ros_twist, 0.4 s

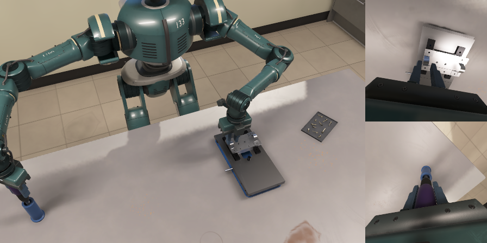R 445 -599 172, 0 0 -100, -64 -77 0, 35. L 447 148 97, 1 0 -100, 0 100 0, 22. Base. Camera 1115 -304 1091, -62 23 -75, 36 93 0

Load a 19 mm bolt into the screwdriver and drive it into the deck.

right_twist: {linear: {x: 0.003, y: 0.000, z: 0.144}, angular: {x: 0.00, y: 0.00, z: 0.00}}
right_gripper: {position: 0.000}
left_twist: {linear: {x: 0.002, y: -0.001, z: 0.062}, angular: {x: 0.00, y: 0.00, z: 0.00}}
left_gripper: {position: 0.023}
cmd_vel: {linear: {x: 0.000, y: 0.000}, angular: {z: 0.000}}
